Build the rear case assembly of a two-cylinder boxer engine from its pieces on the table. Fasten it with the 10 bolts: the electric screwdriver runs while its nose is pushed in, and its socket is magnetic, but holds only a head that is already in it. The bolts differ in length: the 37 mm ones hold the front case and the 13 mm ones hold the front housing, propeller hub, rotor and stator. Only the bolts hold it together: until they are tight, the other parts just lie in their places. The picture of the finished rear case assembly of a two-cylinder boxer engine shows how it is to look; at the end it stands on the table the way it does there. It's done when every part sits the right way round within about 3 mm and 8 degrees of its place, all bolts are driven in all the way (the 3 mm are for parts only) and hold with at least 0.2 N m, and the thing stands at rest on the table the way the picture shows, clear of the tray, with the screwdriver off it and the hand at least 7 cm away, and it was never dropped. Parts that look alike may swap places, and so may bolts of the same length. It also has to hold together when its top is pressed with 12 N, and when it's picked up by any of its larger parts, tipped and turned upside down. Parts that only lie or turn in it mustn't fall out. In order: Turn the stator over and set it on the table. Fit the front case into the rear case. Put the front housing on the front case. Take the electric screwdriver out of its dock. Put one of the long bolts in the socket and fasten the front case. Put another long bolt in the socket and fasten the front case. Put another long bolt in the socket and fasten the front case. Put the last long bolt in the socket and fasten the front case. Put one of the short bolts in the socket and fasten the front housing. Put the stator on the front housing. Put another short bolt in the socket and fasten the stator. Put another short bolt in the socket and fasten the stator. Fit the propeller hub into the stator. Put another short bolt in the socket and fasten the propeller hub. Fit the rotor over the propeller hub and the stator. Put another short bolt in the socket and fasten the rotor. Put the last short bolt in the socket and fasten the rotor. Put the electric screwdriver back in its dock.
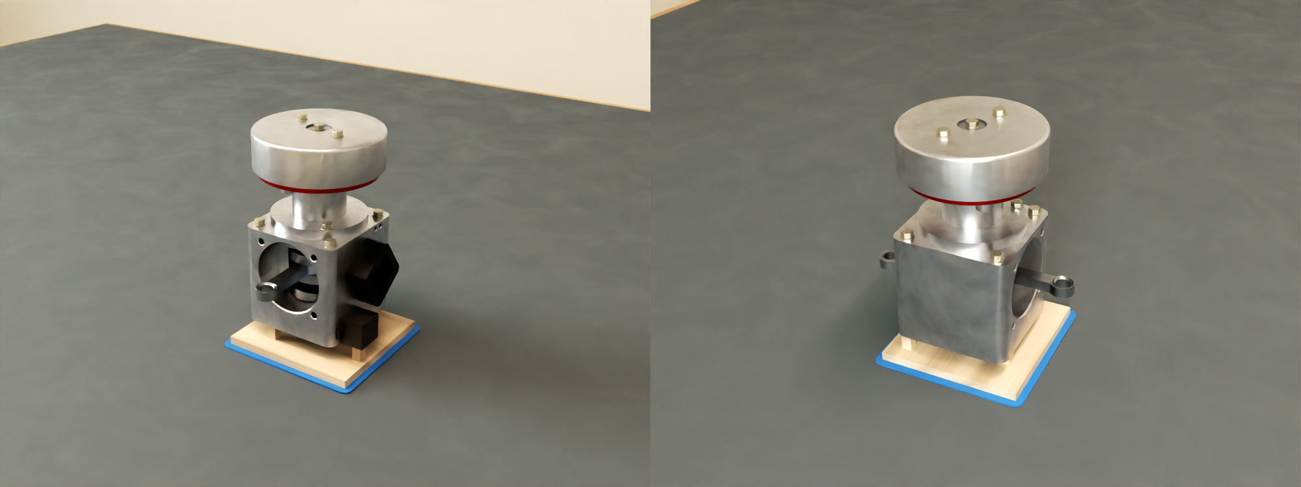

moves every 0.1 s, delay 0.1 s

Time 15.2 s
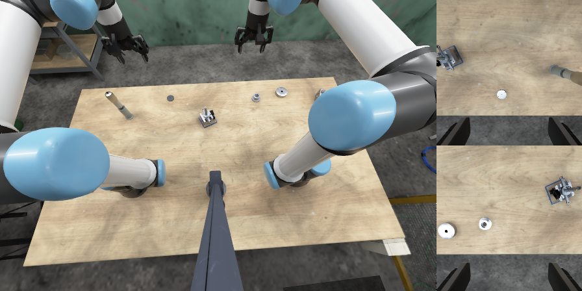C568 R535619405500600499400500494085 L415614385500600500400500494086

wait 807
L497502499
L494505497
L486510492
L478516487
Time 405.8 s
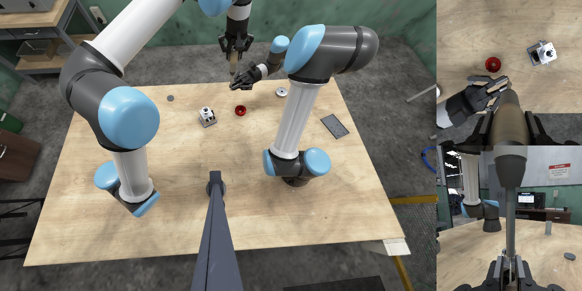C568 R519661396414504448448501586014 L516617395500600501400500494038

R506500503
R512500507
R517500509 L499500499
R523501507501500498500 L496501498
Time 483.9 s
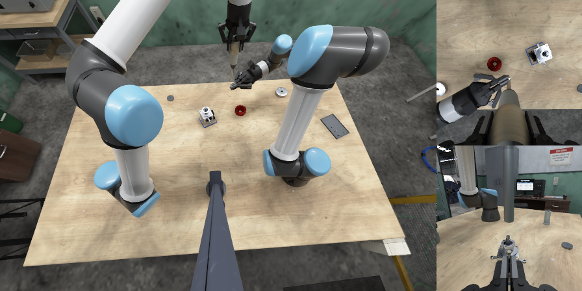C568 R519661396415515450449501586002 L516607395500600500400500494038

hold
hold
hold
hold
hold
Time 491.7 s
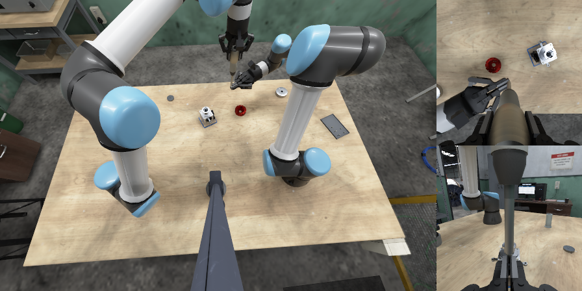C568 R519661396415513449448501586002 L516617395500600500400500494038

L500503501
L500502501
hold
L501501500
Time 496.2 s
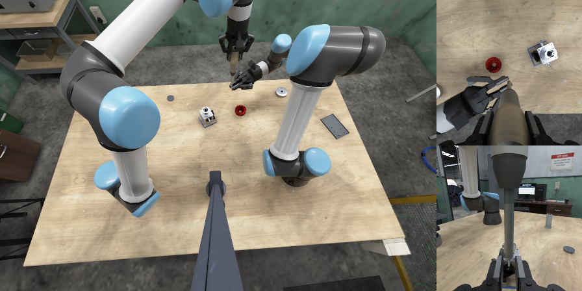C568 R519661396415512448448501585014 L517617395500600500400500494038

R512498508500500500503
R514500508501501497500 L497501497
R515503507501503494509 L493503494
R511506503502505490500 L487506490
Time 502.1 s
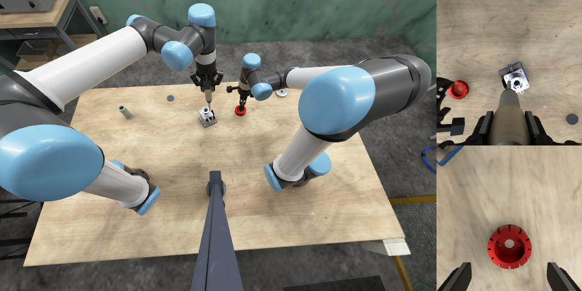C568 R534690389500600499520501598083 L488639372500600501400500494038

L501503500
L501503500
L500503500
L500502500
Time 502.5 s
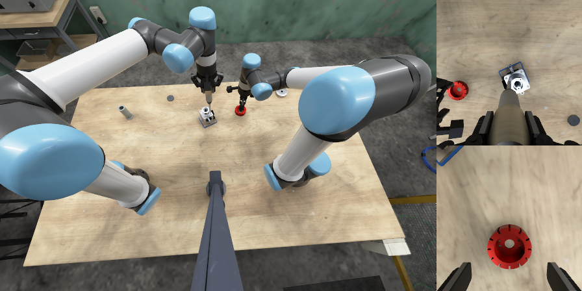C568 R534690389500600499520501598083 L488641373500600500400500494038

L500502500
L500502500
L499502500
L500499500
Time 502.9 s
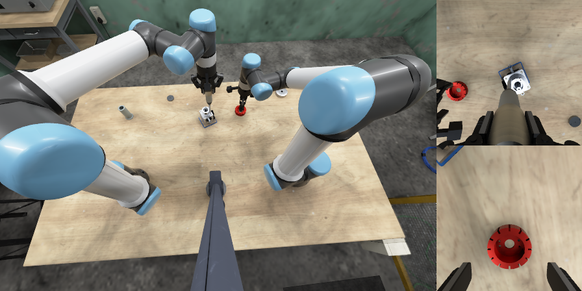C568 R534690389500600499520501598083 L488642373500600500400500494038

hold
hold
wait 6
L500500499
L500501500
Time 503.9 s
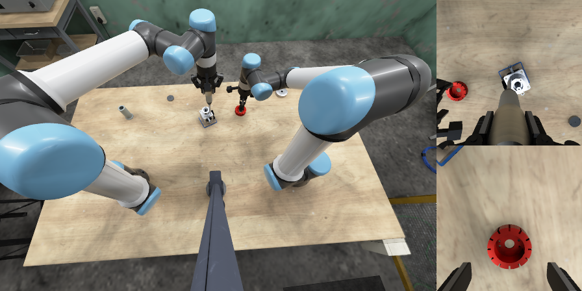C568 R534690389500600499520501598083 L488642373500600500400500494038

L500502500
L500503500
L500503500
L500503500
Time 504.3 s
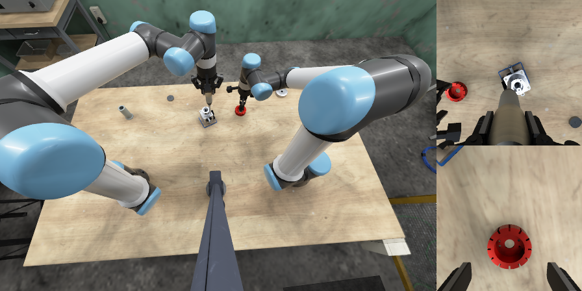C568 R534690389500600499520501598083 L488643372500600500400500494038

L500502500
L500499500
hold
hold
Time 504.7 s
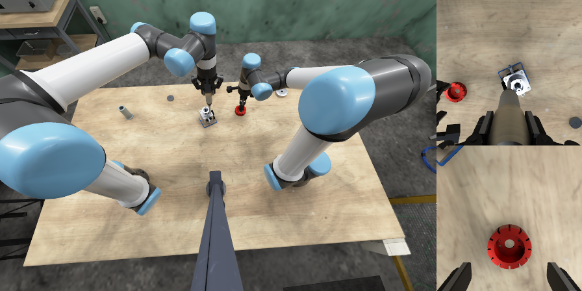C568 R534690389500600499520501598083 L488644372500600500400500494038

hold
hold
hold
hold
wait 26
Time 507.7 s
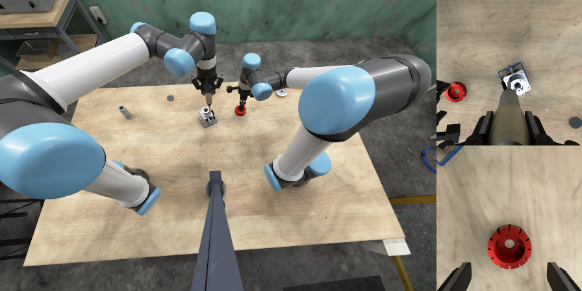C568 R534690389500600499520501598083 L488644372500600500400500494038

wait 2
R500502500 L500500500
R500507500 L500501500
R500514500 L500503500
R500521501 L500504500
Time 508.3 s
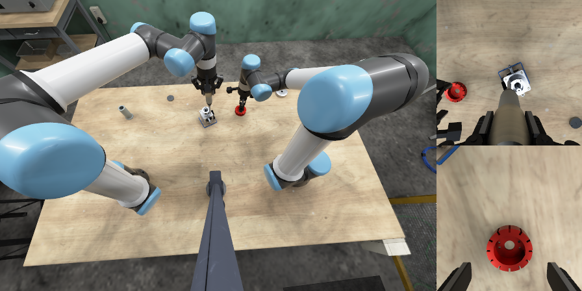C568 R534692389500600499520501598083 L488644372500600500400500494038

R500525500 L500505500
R500523500 L500506500
R500517500 L500506500
R500510500
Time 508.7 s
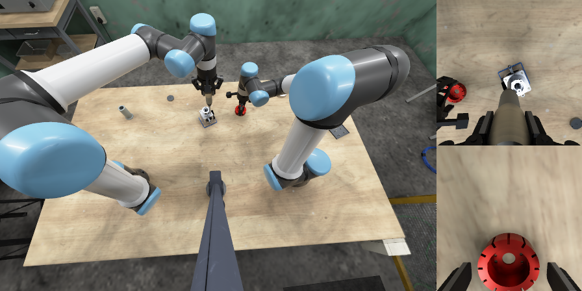C568 R534702389500600499520501598083 L488645372500600500400500494038

R500504500
R500502500
hold
R500500500
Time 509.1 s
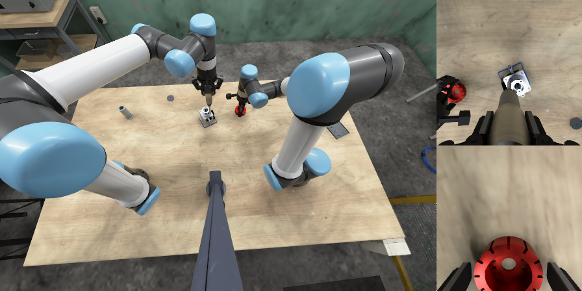C568 R534704389500600499520501598083 L488645373500600500400500494038

R500500500500500500476
hold
R500500500
L500504500
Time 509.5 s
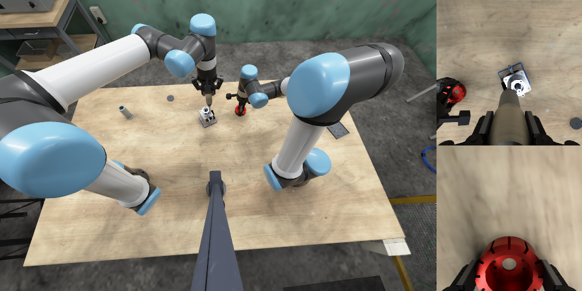C568 R534704389500600499520501598068 L488645373500600500400500494038

hold
hold
L500505500
hold
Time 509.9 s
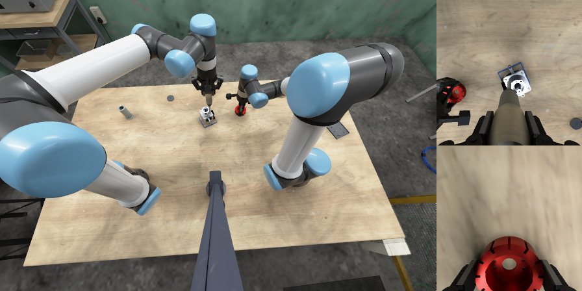C568 R534704389500600499520501598068 L488645373500600500400500494038

hold
hold
hold
hold
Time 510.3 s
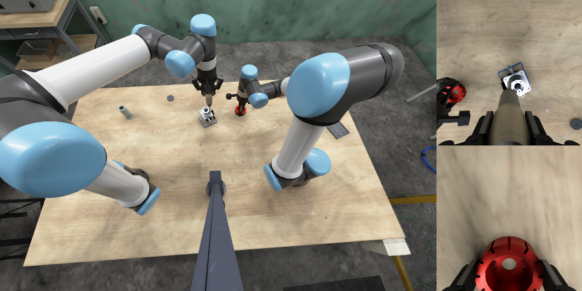C568 R534704389500600499520501598068 L488645373500600500400500494038

hold
hold
hold
hold
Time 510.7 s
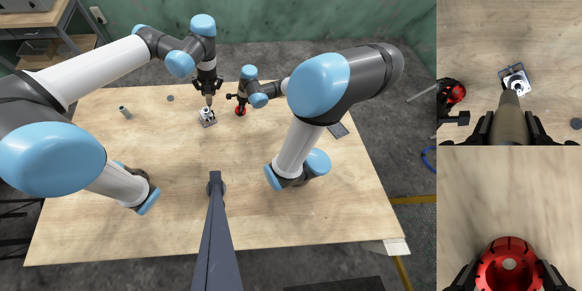C568 R534704389500600499520501598068 L488645373500600500400500494038

hold
hold
L500504500
L500505500
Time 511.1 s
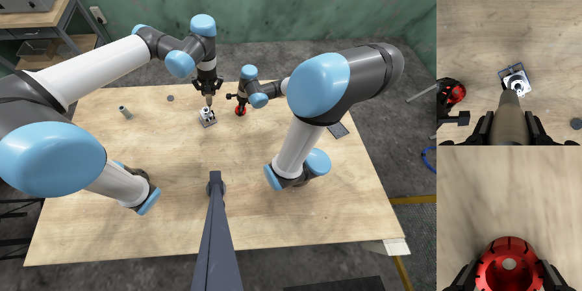C568 R534704389500600499520501598068 L488645373500600500400500494038

hold
hold
hold
hold
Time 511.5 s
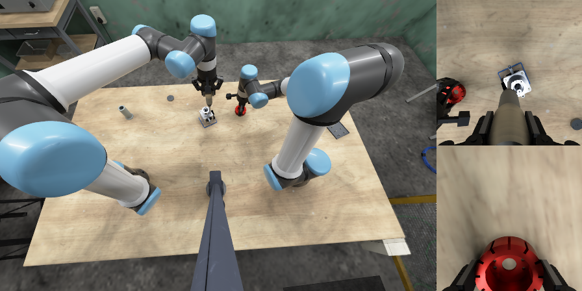C568 R534704389500600499520501598068 L488646373500600500400500494038

hold
L500504499
hold
L500504500
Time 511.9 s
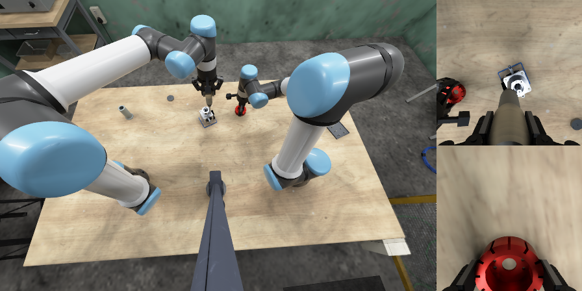C568 R534704389500600499520501598068 L488646372500600500400500494038

hold
L500505500
hold
hold
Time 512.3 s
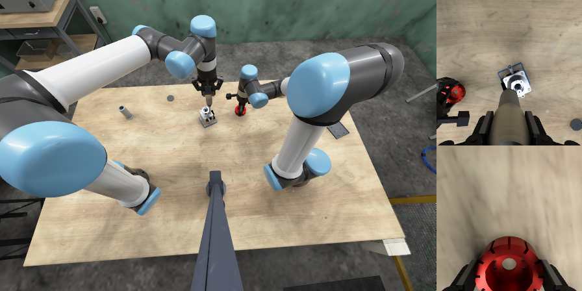C568 R534704389500600499520501598068 L488646373500600500400500494038

hold
hold
hold
hold
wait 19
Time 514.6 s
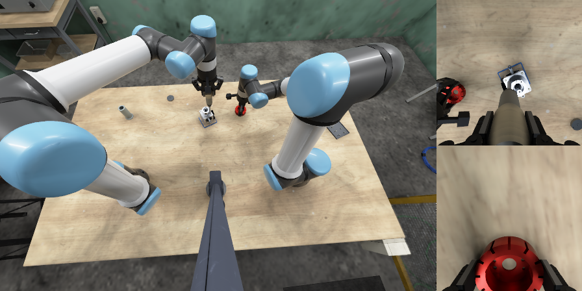C568 R534704389500600499520501598068 L488646373500600500400500494038

hold
hold
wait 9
R500499500 L499503500
R500496500 L499500500
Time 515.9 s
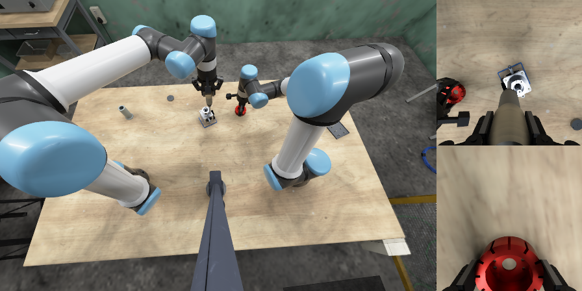C568 R534704389500600499520500598068 L488646373500600500400500494038

R499491500 L500496500
R499483500500497500500 L500488499
R498476499500492500500 L500480499
R496473499500484500500 L499472500
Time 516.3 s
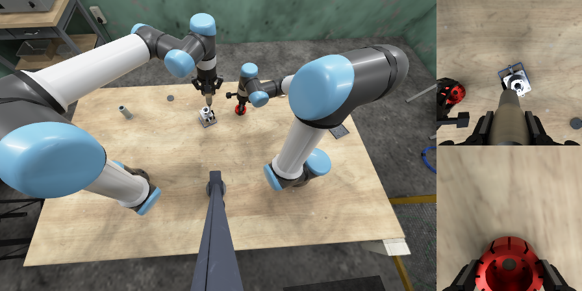C568 R534700389500600499518501598068 L488644372500600500400500494038

R493473498500476500500 L495472501
R490473497500469500500 L488474501
R488473496499464500500 L479478501
R488473497499463500500 L469484501
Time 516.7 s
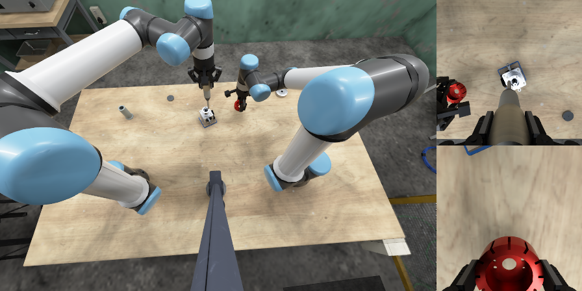C568 R531689388500600500483500599068 L485632373500600501400500494038

R489473497500463500500 L461488502
R489473497500464500500 L457491502
R488474497500464500500 L455494501
R487474496500463500500 L454497501
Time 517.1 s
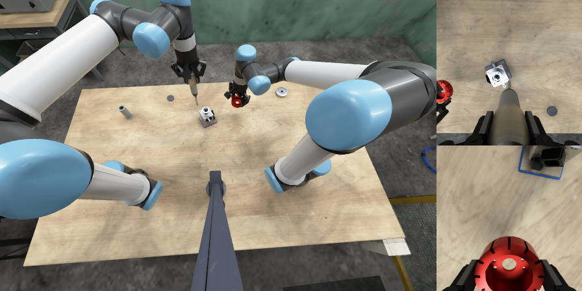C568 R526677386500600500432500574068 L469627373501600500400501494038

R486477496500462500500 L454499502
R483482495500463500500 L454499502
R480489494500464500500 L455499502
R476494494500464500500 L455499503
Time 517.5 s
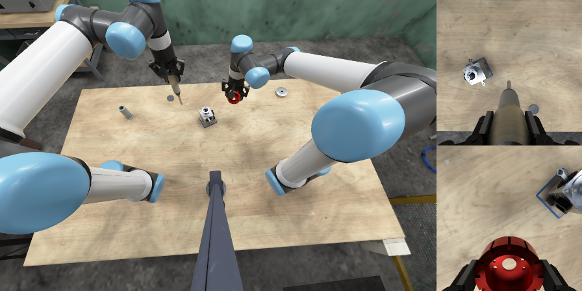C568 R519668384499600500403499525068 L449626374501600500400501494038

R474498493500463500500 L456500502
R473499492500464500500 L459500502
R474499492500465500500 L466500502
R474499493500465501500 L476499501
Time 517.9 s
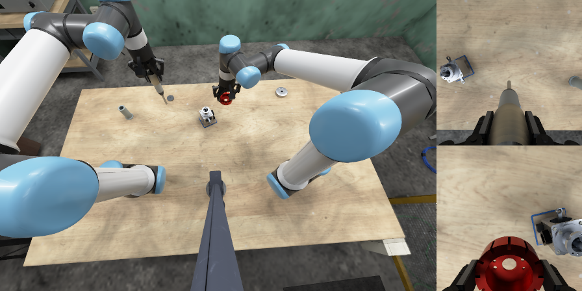C568 R508667381500600500405500469068 L430627375501600501400501494038

R474500492500464501500 L486499501
R473499492500463500500
R473499492501464500500 L499499500
R473499492501464500500
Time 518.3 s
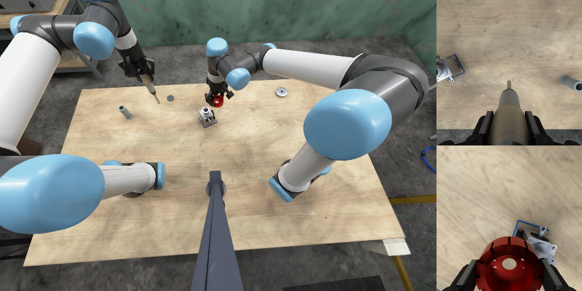C568 R496667378500600500436499423068 L423627375500600500400500494038

R474500492500466500500 L500499500
R478503493500470500500
R483505495500477501500
R489505497500486501500
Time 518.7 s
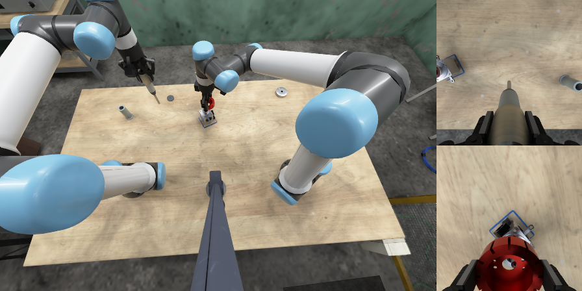C568 R485668375500600500482500402068 L423627375500600500400500494038

R495504499500493500500
R498502500
hold
hold
